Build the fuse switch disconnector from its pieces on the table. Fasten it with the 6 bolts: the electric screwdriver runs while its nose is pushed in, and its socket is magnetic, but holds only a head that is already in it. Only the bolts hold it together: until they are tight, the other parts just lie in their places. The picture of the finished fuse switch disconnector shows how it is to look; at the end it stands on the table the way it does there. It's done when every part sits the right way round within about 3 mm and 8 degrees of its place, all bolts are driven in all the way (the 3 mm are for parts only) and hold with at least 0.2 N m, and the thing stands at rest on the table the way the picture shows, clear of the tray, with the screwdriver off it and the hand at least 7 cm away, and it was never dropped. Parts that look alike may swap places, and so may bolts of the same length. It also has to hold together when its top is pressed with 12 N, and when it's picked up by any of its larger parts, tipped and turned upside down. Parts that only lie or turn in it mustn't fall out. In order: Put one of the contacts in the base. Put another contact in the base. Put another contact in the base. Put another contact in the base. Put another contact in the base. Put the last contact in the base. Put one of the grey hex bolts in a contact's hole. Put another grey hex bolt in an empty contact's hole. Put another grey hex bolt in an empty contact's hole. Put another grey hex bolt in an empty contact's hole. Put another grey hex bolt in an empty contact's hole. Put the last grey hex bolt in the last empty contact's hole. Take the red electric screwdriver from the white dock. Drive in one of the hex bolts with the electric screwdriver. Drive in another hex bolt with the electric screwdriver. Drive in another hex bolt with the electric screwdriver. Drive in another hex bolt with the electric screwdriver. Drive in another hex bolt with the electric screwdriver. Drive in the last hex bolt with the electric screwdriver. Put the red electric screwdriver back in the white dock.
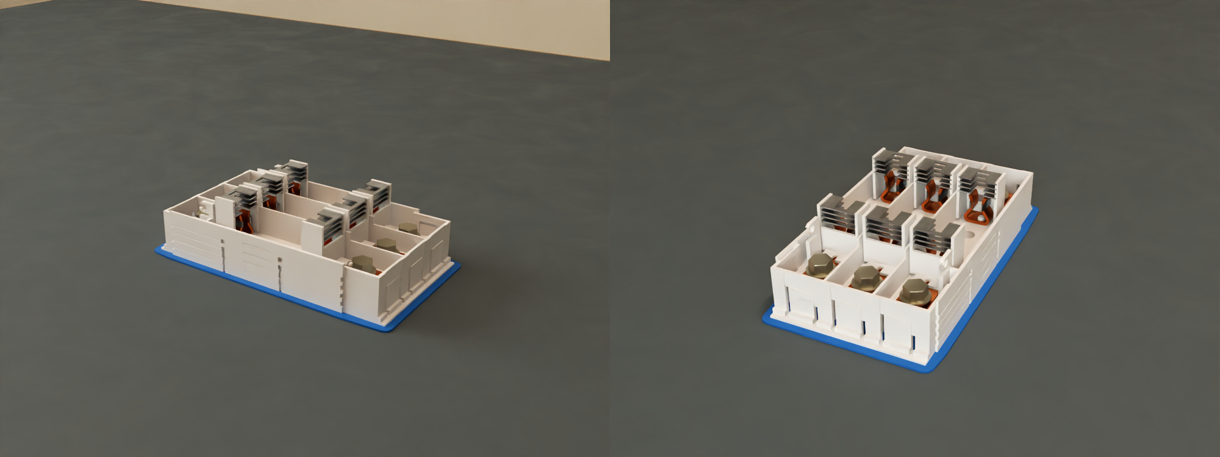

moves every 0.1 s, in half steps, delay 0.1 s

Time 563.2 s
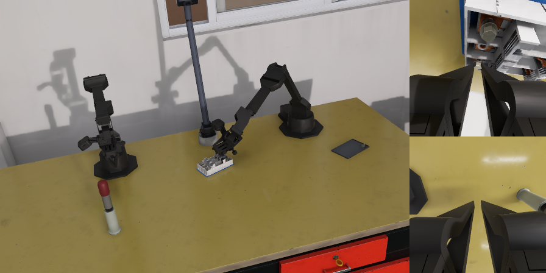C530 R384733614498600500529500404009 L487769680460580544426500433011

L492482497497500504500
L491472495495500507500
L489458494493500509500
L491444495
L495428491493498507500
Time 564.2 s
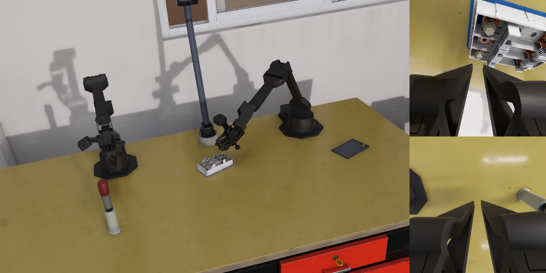C530 R384733614498600500529500404009 L491762676459581542430501429014

L600472398487464494500
L608478403487464492500
L611480408487464492500
L616480414489464491500
L619480421489464491503
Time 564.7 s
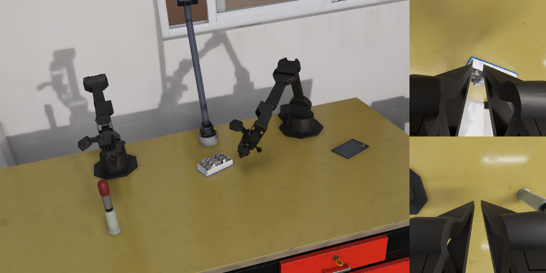C530 R384733614498600500529500404009 L512762657457586527449502414014

L625480426489462491500
L628480432489462491497
L631482441489462491500
L634482447489462489500
L637482455491464489500
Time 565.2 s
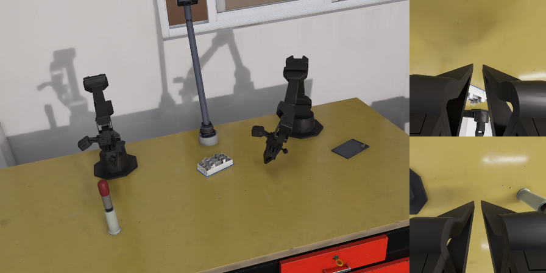C530 R384733614498600500529500404009 L538763643460591514474503404013

L640480462491464489500
L643480470492462487500
L644482479492462487500
L643482486492462487500
L642484494492462487500
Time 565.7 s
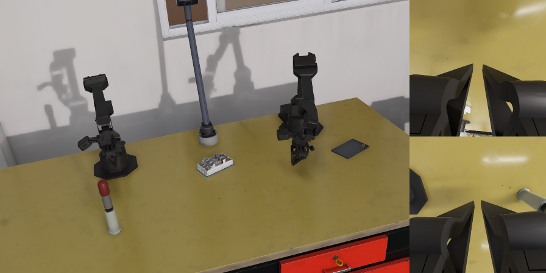C530 R384733614498600500529500404009 L567764638467594503500504400013

L643484503494460487500
L644484511494460485500
L643484519494462485500
L642484527494462485500
L640484537496462485500
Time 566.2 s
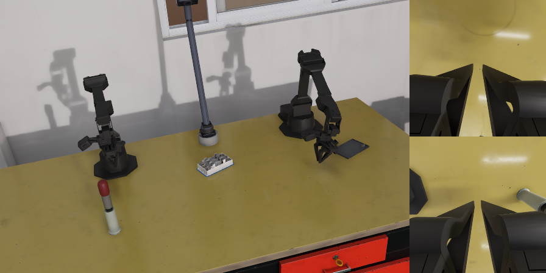C530 R384733614498600500529500404009 L596765640476597496527502404013

L637484544496460485503
L636484552496460483500
L631486560498460484496
L626486567498460484500
L621486574500460484500
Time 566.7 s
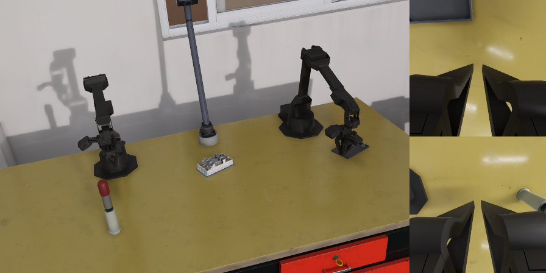C530 R384733614498600500529500404009 L623766650487599492552500415012

L618486582500460484500
L613486590500460484500
L606486599500460484500
L596486601500462484500
L580486597502464484500
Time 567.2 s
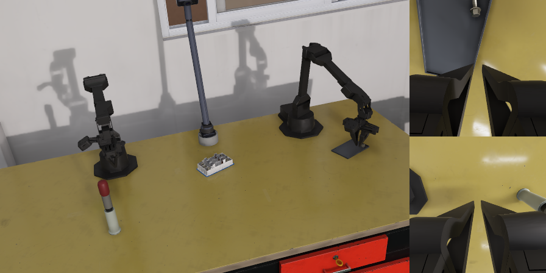C530 R384733614498600500529500404009 L646766668498600494574497433012

L564486583502470486500
L543486558501480490500
L526486534499488492500
hold
hold
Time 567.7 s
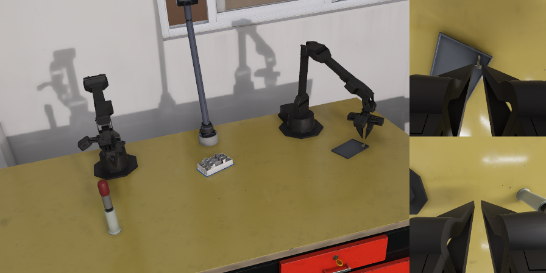C530 R384733614498600500529500404009 L656766682504600497584495446012

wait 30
L504486499
L504494501498500498500
L502502500
L502510500498500500500
L502520500
L504530501500502500500
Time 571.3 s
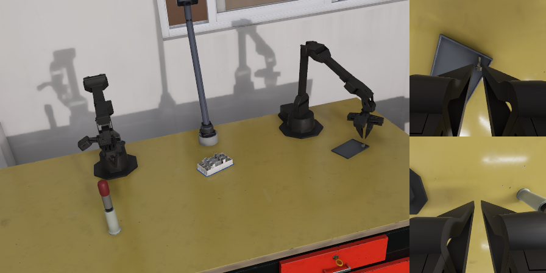C530 R384733614498600500529500404009 L656767683505600497584494447012

L504534499
L504532499
L502528498
L502522498
L502516498
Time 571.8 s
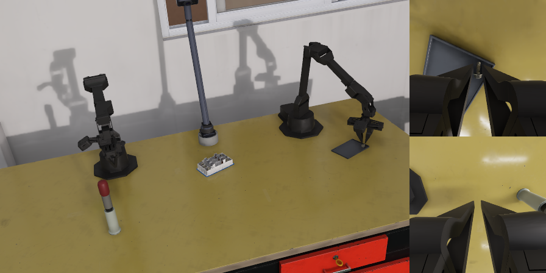C530 R384733614498600500529500404009 L656773683504600497584495446012

L502512498
L502508500
L500506500
L502506500
L502502500
